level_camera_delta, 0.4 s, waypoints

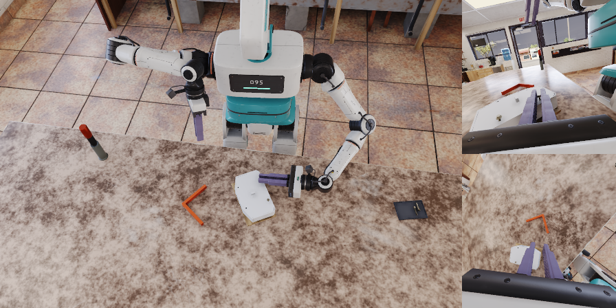R -198 1087 781, -4 94 -34, -29 32 90, 21. L 31 1339 726, -98 9 19, 20 4 98, 11. Base. Camera 2176, -6 84 54, 100 7 0

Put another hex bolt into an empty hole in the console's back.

R500500500500500500500 L500500500500500500515 B500500500
